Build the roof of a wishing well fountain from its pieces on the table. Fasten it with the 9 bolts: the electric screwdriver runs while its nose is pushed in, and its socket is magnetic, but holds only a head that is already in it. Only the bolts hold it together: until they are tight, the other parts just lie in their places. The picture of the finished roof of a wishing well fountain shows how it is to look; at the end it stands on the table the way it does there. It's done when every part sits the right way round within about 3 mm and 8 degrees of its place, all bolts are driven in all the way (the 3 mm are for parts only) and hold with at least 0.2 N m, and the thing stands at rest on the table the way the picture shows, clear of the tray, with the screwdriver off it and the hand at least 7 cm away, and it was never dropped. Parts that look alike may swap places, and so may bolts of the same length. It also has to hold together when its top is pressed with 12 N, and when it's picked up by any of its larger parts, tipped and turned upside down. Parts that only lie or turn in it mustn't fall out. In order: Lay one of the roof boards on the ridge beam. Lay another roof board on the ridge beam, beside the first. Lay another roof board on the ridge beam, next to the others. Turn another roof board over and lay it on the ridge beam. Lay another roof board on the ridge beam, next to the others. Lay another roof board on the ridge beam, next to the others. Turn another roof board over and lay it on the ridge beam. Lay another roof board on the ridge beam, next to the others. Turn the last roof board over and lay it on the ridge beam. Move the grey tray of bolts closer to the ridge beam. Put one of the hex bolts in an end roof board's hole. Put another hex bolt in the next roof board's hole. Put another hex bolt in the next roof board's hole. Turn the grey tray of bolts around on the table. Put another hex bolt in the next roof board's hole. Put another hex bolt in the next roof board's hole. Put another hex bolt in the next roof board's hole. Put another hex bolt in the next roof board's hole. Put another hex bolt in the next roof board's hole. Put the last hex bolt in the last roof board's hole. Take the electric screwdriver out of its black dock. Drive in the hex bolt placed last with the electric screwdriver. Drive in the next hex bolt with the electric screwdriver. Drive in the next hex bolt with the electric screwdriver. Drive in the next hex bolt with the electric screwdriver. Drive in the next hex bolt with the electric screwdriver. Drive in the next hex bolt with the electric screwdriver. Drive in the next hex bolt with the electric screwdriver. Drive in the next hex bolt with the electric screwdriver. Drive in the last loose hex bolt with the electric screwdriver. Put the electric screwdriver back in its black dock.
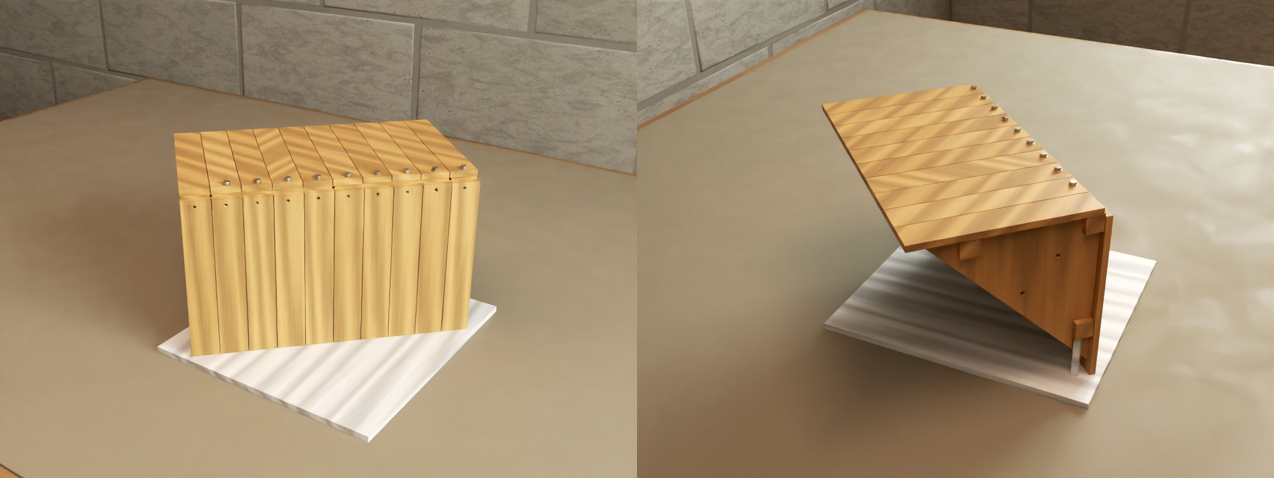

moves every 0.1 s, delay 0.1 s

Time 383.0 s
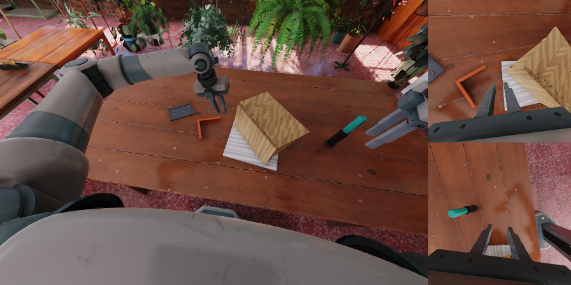C559 R627599311500600500449500414044e664542235 L507627371531595503594470482024e405566346

L465514526477465498500
L466514527477464497500
L466514528478464496500
L466515529478464496500e490511492
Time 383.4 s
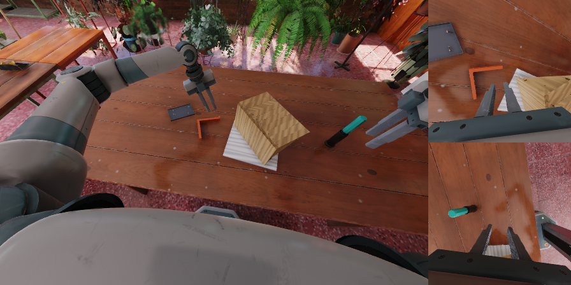C559 R627599311500600500449500414044e664542235 L496631381534593488590470531024e400570343

L465515531479464495500
L465516532480463494500
L464518534481463492500
L462521537482463492500
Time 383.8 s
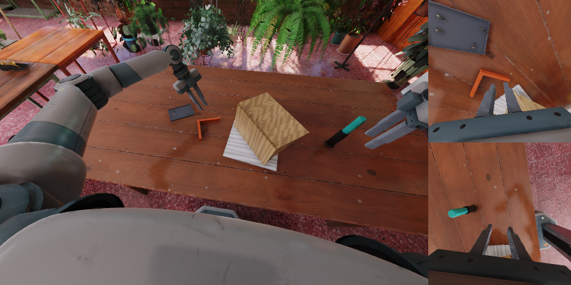C559 R627600311500600500449500414044e664542235 L484638392546587482566480572024e396575340

L460523538484465492500
L461524537487468492500
L465524533490474493500
L470523528493480494500
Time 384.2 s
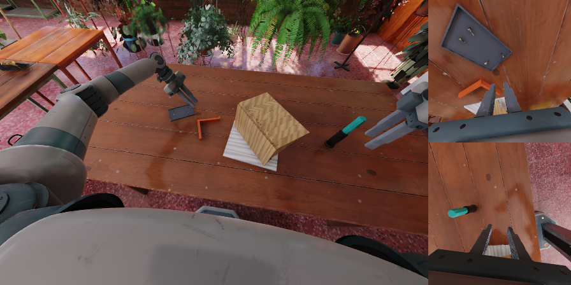C559 R627600311500600500449500414044e664542235 L470646406562578488525495597024e394583337

L478520521496487496500
L485519513498492498500
L491513507
L496507503
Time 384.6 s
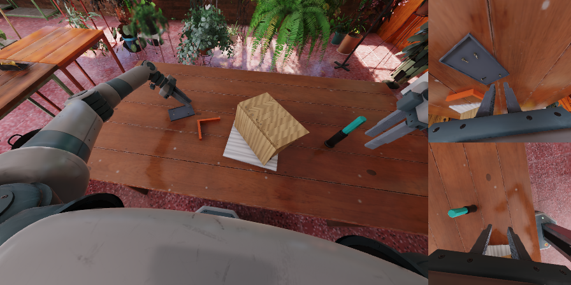C559 R627600311500600500449500414044e664542235 L463653413567574493510500599024e396586337

hold
hold
hold
hold
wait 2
